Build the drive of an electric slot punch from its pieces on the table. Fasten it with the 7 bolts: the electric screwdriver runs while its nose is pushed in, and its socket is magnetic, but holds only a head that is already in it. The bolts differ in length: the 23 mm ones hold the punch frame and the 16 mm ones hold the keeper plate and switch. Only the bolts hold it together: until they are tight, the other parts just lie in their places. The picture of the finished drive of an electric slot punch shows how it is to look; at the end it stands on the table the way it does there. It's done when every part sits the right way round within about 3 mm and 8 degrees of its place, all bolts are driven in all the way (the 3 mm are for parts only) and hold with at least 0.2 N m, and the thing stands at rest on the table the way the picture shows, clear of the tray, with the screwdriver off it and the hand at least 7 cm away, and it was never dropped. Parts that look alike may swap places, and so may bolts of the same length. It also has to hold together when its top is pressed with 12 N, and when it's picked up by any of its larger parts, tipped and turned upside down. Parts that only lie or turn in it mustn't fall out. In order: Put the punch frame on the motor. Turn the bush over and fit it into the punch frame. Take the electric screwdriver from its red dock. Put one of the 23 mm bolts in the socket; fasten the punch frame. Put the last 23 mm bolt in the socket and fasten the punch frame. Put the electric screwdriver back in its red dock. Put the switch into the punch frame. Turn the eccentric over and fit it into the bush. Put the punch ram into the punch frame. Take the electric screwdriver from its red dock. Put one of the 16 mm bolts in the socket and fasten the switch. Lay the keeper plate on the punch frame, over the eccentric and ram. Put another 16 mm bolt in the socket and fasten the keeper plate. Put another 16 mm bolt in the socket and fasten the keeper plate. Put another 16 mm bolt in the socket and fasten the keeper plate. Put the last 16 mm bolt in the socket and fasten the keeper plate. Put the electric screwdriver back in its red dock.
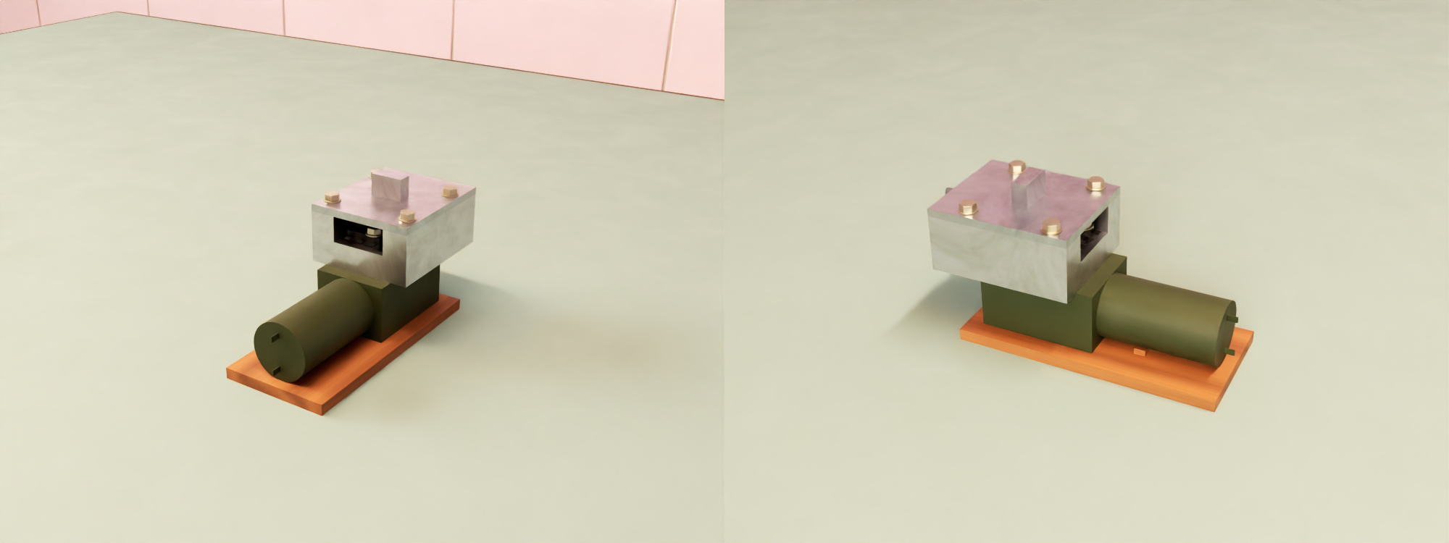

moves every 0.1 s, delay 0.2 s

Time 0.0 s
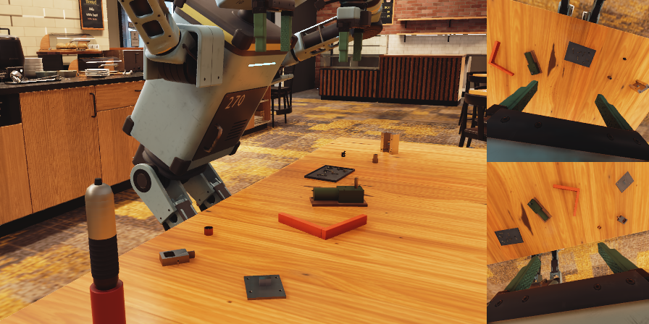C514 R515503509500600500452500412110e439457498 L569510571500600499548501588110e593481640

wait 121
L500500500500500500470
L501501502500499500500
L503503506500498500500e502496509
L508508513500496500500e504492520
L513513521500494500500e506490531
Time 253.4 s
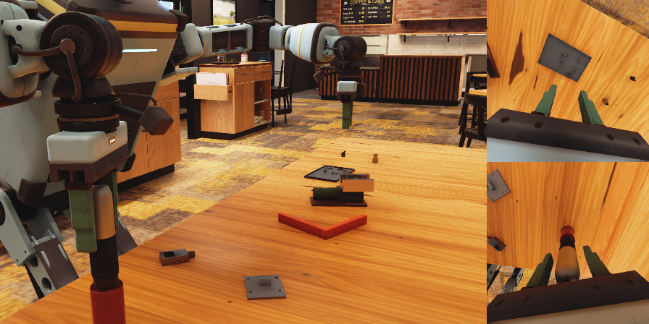C514 R457554383500600499491499400058e380502392 L573557592500600500526500597040e511492637

R499483502 L503509522500457500500e494502507
R499474501 L503509522500456500500
R500466500 L502510521500457500500
R500462499 L502510522501457500500
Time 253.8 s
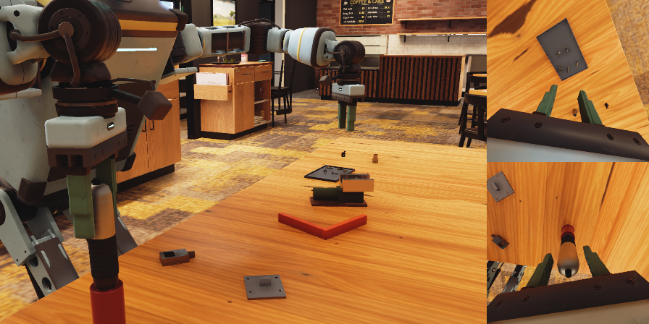C514 R457547383500600499491499400058e380500392 L575561602500600499456501590040e508494641

R500458499 L503507522501457500500
R504467508500503500500 L503508522500457500500
R514486524500507500500 L504508521500456499500
R521505536500511501500 L504509521500456499500e497500503
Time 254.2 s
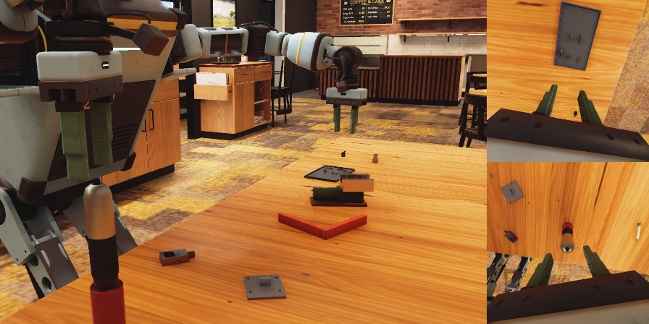C514 R457530384500600500489500401058e383496391 L576565612500600500410500544040e507496644

R522517540500512501500 L504509522500457500500
R521524539500511500500 L503509522500457500500
R519529537500511500500 L502509523500457500500
R518529535501511499500 L503508523500457500500
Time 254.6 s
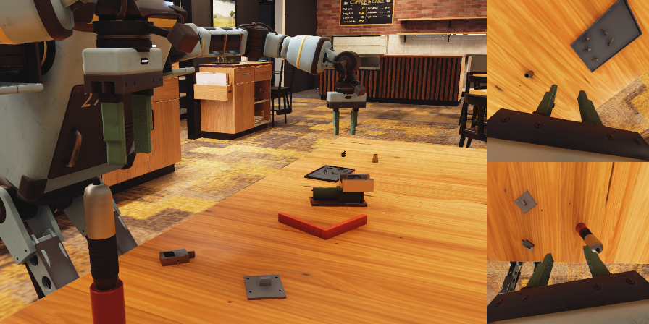C514 R467536401499600499472499404058e392497392 L577569622500600499402500478040e505497645

R517530533501510499500e520509502 L503509522500457500500
R515530530500509500500 L503510521501456500500e499504501
R511527526500507500500 L503509522501456500500
R508521519500504499500 L504506521500457499500
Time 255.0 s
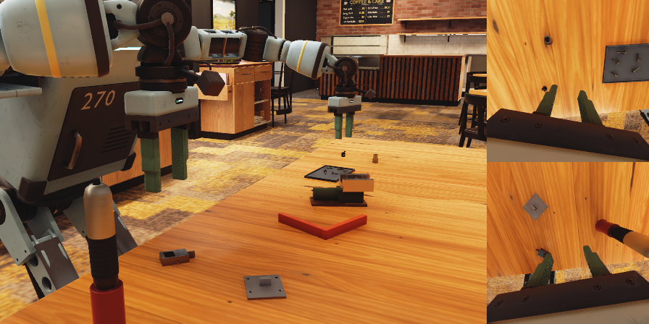C514 R474550415499600499457499410058e401502393 L579574632500600500437500422040e505499645

R504516511500502500500 L502509523500457500500
R503507505501502500500 L503508521500460500500
L503507517500466500500
L502505512501475500500
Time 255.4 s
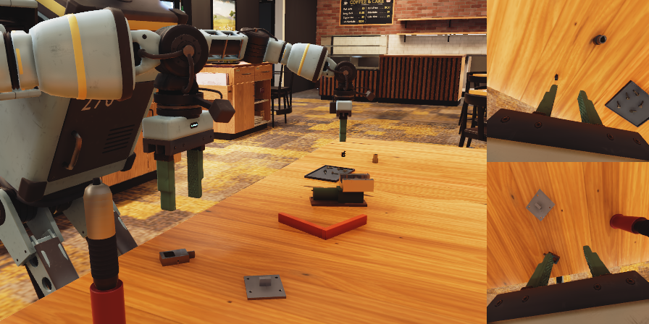C514 R477556421500600500453499412058e405504393 L580577641500600499497499400040e506500644

L501502507501484500500
L500501503500492500500
hold
hold
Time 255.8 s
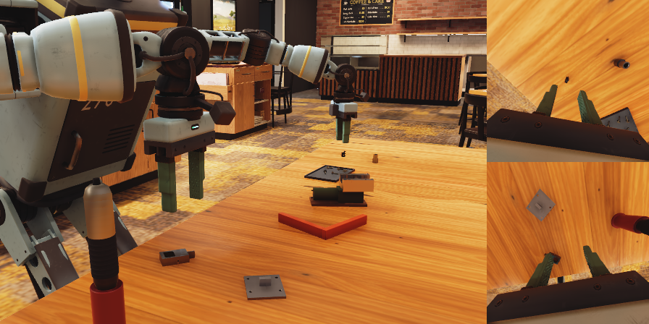C514 R477557421500600500453500412058e405505393 L581578645500600500524499403040e506501644

hold
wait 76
L500500500500500500460
L500501501500501500500
L501502503500502500500
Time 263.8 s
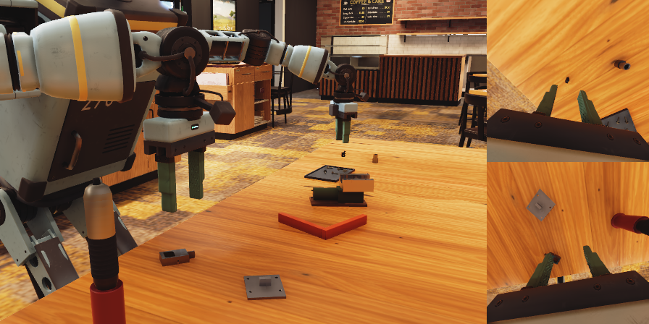C514 R477556421500600500453500412058e405505393 L581578645500600500524499403040e506501644

L502506506500506500500
L503511511500511500500
L504515512500512499500
L503518510500509499500
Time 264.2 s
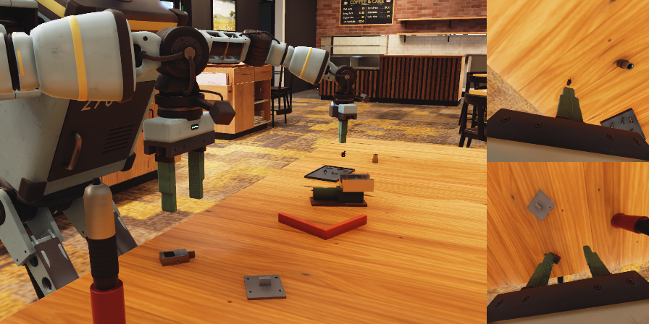C514 R477556421500600500453500412058e405505393 L581580647500600500517500401000e507502643

L501516505500505500500
L500511499
L500507496
L501503495
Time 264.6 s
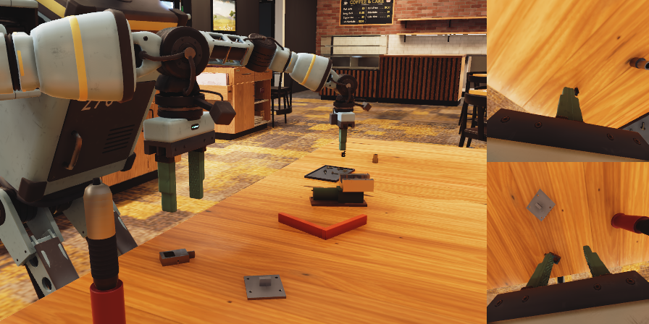C514 R477557421500600500453500412058e405505393 L582588650500600499505499400000e510506639

L500499493
L499495492501501500540
L498490491
L496484490500500500500
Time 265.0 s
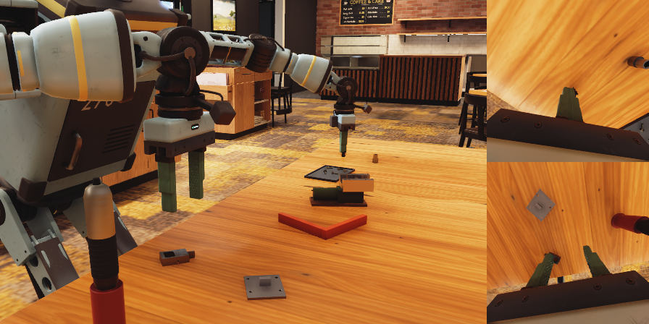C514 R477556421500600500453500412058e405505393 L582588647501600500505500400000e510505640

L495482491
L495482492
L496486494
L497492497
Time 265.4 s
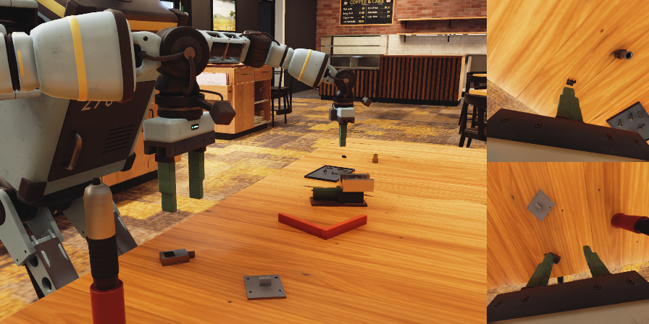C514 R477556421500600500453500412058e405505393 L580580643501600500505500400007e506502644

L499497499
hold
hold
hold
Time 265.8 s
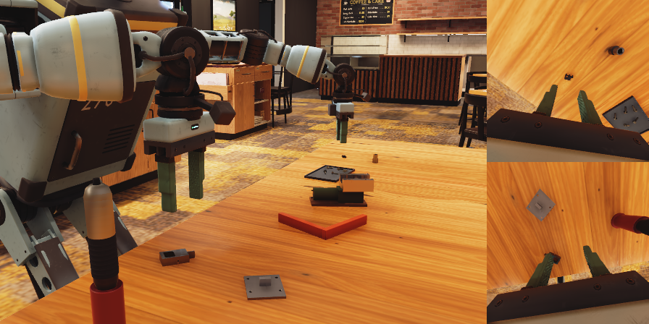C514 R477557421500600500453500412058e405505393 L580578642501600500505500400040e505501645

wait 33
L500500499500500500497
L500500500500498500500
L499501500500496500497
L500503500500490500500e501497499
L501504500500482500497
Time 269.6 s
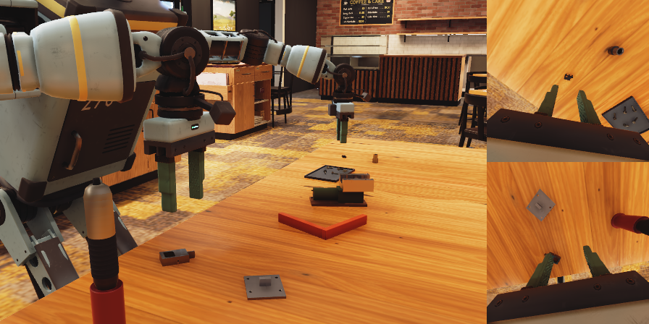C514 R477556421500600500453500412058e405505393 L580578642501600500507500400034e505501645

L502505500500474500500
L502507500500468500497
L503508500500464500500
L503508500500463500500
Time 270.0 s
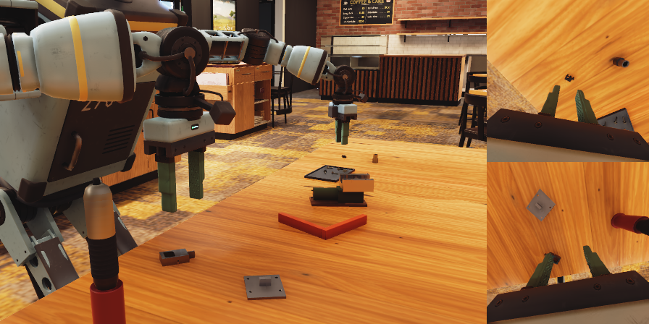C514 R477556421500600500453500412058e405505393 L580580642501600500538500407028e506501644

L503508501500462500500
L503508500500462500500
L502508500500463500500
L503508501500464500500
